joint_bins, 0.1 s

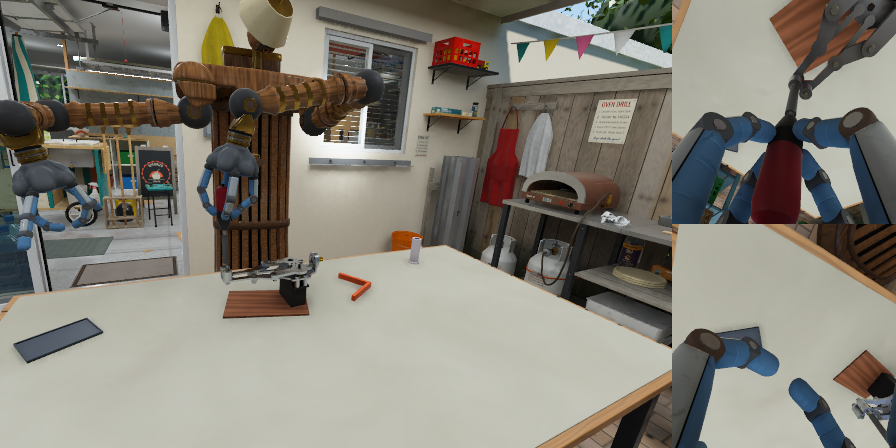R joints 92 84 -91 106 99 -86 -62, 524 -555 238, 0 27 -96, 26 93 26, 22, tips 0 -20 163, 146 0 158, 0 21 163, -146 0 157. L joints 10 105 -103 94 104 -64 -8, 640 -175 306, 4 -21 -98, -3 98 -21, 31, tips 0 26 177, 24 -2 176, -2 -25 176, -26 2 177. Torso joints 348. Base. Camera 1549 -221 540, -89 36 -27, 36 93 7

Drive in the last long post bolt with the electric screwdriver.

128 128 128 128 128 128 128 28 128 128 128 128 128 128 128 128 128 128 128 128 128 127 128 128 127 128 128 21 128 128 128 128 128 128 128 128 128 128 128 128 128 128 128 128
